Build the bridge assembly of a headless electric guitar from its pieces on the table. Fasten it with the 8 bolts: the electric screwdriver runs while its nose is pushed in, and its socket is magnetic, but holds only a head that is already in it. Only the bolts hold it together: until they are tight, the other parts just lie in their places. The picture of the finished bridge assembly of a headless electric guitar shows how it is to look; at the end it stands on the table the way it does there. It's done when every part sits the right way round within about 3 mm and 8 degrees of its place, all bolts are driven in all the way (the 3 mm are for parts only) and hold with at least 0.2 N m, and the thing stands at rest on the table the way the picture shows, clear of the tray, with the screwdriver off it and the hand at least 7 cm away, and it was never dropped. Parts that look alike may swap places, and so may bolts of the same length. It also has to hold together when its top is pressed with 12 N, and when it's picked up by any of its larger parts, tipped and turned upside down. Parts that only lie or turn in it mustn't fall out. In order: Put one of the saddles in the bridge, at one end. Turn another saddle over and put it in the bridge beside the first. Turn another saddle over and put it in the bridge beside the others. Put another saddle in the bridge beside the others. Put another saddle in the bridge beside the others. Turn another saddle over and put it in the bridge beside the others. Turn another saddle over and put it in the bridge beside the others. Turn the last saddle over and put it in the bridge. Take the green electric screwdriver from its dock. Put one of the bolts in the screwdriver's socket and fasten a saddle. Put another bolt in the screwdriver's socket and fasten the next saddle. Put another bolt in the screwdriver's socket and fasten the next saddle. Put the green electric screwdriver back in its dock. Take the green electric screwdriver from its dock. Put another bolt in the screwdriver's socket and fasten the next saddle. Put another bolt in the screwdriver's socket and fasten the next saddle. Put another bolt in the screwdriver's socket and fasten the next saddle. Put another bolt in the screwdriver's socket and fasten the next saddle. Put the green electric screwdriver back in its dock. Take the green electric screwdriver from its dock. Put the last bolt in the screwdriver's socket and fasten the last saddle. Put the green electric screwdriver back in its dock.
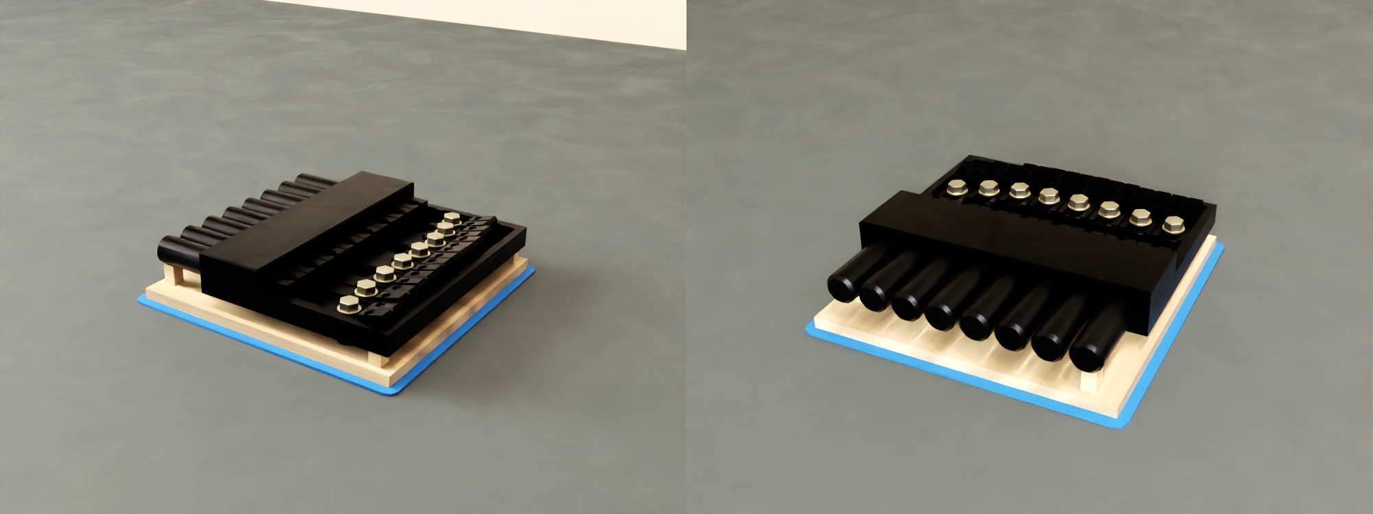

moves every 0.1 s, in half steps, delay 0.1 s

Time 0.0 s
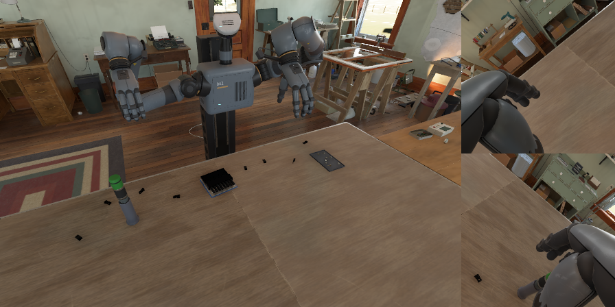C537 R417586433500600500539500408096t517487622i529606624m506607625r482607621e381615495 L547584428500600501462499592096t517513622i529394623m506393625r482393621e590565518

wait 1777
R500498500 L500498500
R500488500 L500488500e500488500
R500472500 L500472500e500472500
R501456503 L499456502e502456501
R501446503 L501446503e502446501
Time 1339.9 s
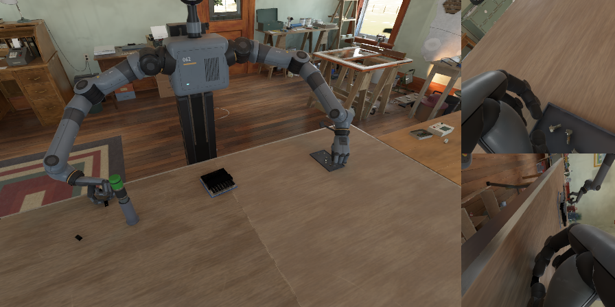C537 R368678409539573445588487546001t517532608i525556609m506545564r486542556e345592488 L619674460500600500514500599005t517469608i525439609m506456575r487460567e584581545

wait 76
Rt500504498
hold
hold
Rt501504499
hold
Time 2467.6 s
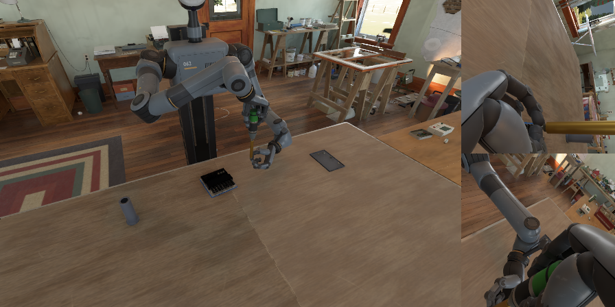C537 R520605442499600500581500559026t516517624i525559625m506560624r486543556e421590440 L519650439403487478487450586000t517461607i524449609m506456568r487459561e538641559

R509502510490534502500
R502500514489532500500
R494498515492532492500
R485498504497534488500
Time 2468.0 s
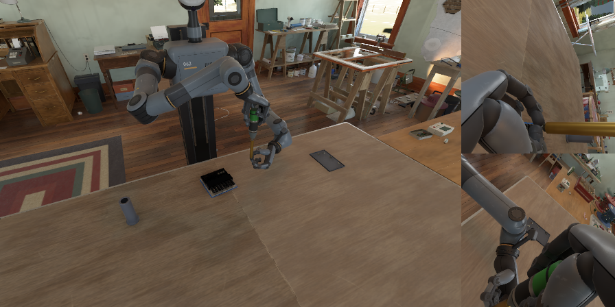C537 R522605443498600495593503536026t516517624i525559625m506560624r486543556e418591440 L519650439403487478487450586000t517461607i524449609m506456568r487459561e538641559

R481500494504534486500
R485500485509532489500
R493500482511532494500t503530492
R500500480513532499500
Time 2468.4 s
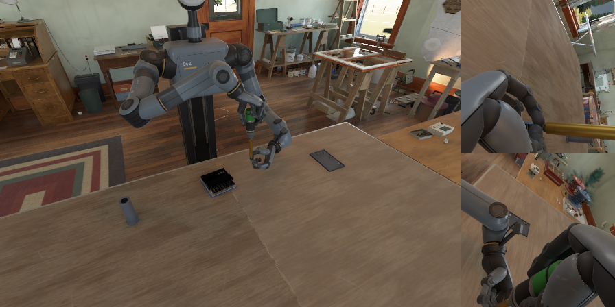C537 R519605442506600497599495512026t516517624i525559625m506560624r486543556e410595441 L518650439403487478487450586000t517461607i524449609m506456568r487459561e538641559

R507500479514532504500
R513500482512534507500
R516500488508534512500
R519500496502532514500
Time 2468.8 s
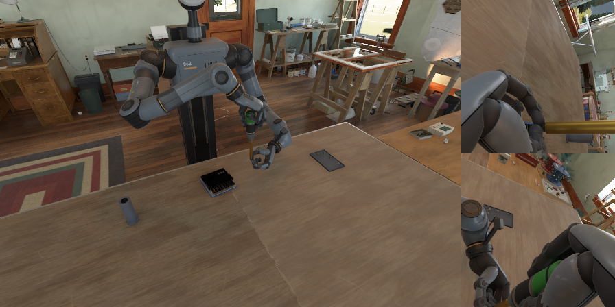C537 R520605438504600505599497487026t517517624i525559625m506560624r486543556e411595441 L519650439403487478487450586000t516461607i524449609m506456568r487459561e538641559

R521498503496532514500
R517498510491532511500
R513498515487532510500 Li500504496
R505498518485524504500
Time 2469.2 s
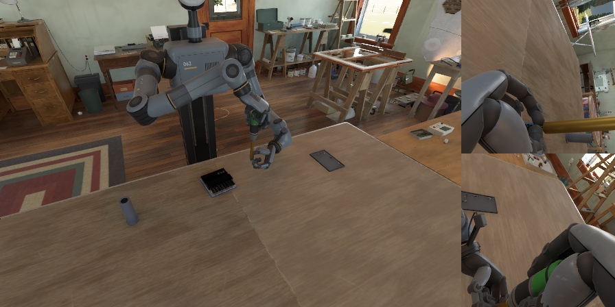C537 R524606438495600505593506463026t517517624i525559625m506560624r486543556e418592441 L519650439403487478487450586000t517461607i524449609m506456568r487459561e538641559

R497498521486510498500
R490498517489502495500
R485500513491500491500 Lt502499500
R482500505496498489500
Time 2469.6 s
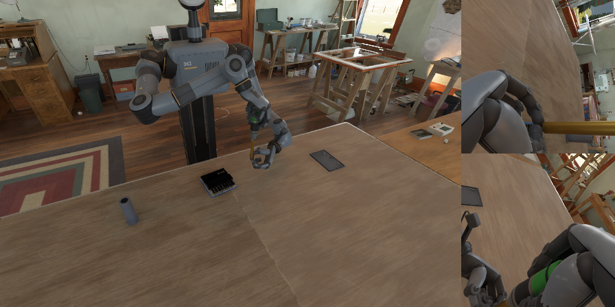C537 R524606441495600496588502453026t517517624i525559625m506560624r486543556e420591441 L519650439403487478487450586000t517461607i524449609m506456568r487459561e538641559

R482500496502498490500
R490500489509500495500
R502500486510500502500
R507500488507500503500
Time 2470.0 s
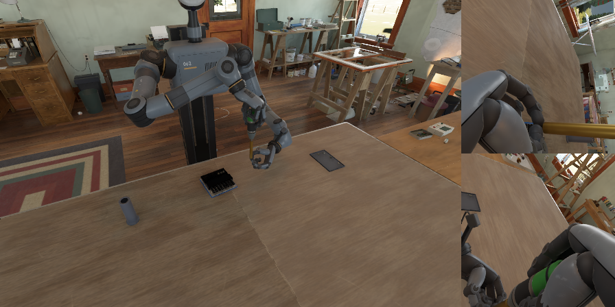C537 R521606441502600496588497453026t517517624i525559625m506560624r486543556e414594441 L518650439403487478487450586000t517462607i524448609m506456568r487459561e538641559

R504500495 Lt501498500i499506497
Lt501497499i499506496m500500499r500499499
Lt502496499i500507496m500500498r500499498
Re519542517 Lt502495498i500507495
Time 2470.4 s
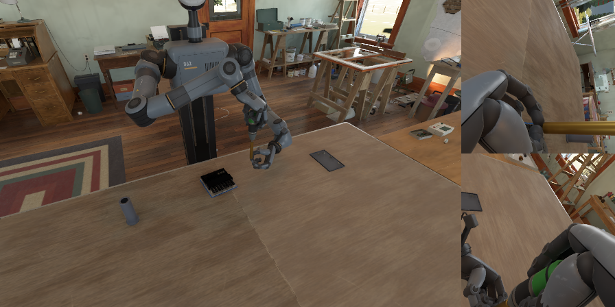C537 R522606439500600500588500453026t517517624i525559625m506560624r486543556e415594441 L519650439403487478487450586000t517462607i524449609m506456568r487459561e538641559

Lt502494498i499508494m500499498r500499498
Lm500499498r500499498
Lm500499498r500499498
hold
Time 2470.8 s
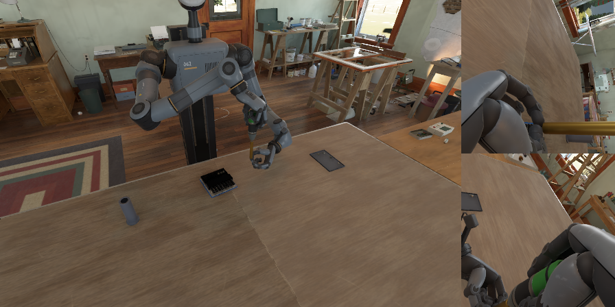C537 R522606439500600500588500453026t517517624i525559625m506560624r486543556e418599443 L519650439403487478487450586000t517461607i524449609m506455565r487457558e538641559

Lm500500499
Lt502496499i499508495
Lt502497499i500506495
Lt502498499i500505496
Lt502499500i500505497m500500501
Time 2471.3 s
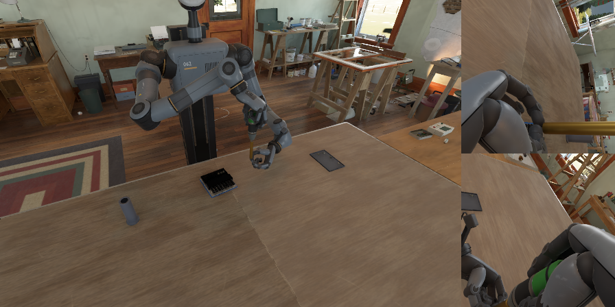C537 R522606439500600500588500453026t517517624i525559625m506560624r486543556e418599443 L519650439403487478487450586000t517461607i524449609m506455564r486457557e538641559

Li500504498m500501502r500501501
L500504500t501499500m500501503r500501502
L500510500m500501503r500501503
L500518500i500503498m500500503r500501503
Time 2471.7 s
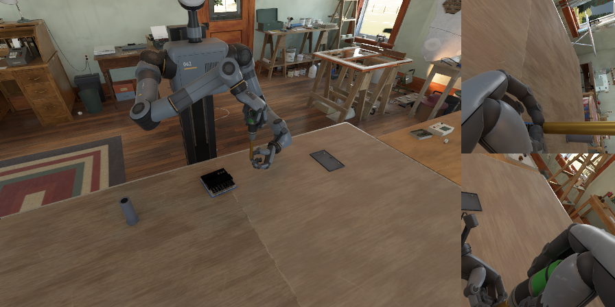C537 R522606439500600500588500453026t517517624i525559625m506560624r486543556e418599443 L519650439403487478487450586000t517462608i524449609m506456566r487458558e538641559

L502524501
L500518500m500500502r500501502
L500506500i500501500
hold
